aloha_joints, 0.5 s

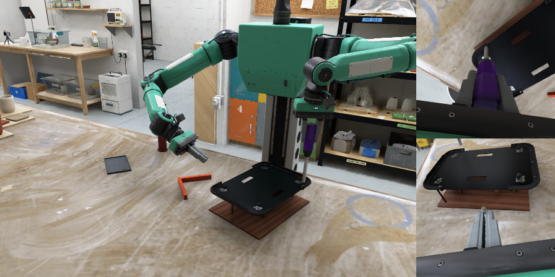R joints 56 39 -74 87 -56 46 -73, 611 -53 126, 0 89 -45, 100 0 0, 2. L joints 105 56 -108 109 -81 83 79, 545 290 257, -4 -2 -100, 46 -89 0, 29. Torso joints 657. Base. Camera 1539 510 650, -80 -47 -38, -51 86 1
[1.840, 0.969, -1.887, 1.901, -1.412, 1.440, 1.374, 0.26, 0.972, 0.686, -1.286, 1.524, -0.983, 0.801, -1.280, 0.02, 0.657, 0.000, 0.000, 0.000]

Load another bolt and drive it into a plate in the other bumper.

[1.856, 0.970, -1.874, 1.903, -1.395, 1.462, 1.376, 0.00, 0.972, 0.686, -1.286, 1.524, -0.983, 0.801, -1.281, 0.03, 0.657, 0.000, 0.000, 0.000]
